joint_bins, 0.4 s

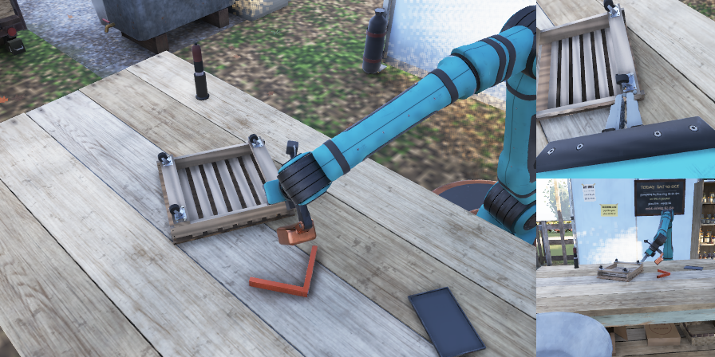R joints 21 15 97 -39 77 -71, 668 -386 98, -31 -54 -78, -88 48 2, 6. Base. Camera 1258 153 889, -52 -52 -68, -69 72 -1

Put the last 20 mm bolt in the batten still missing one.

130 128 129 127 126 128 8 128 128 128
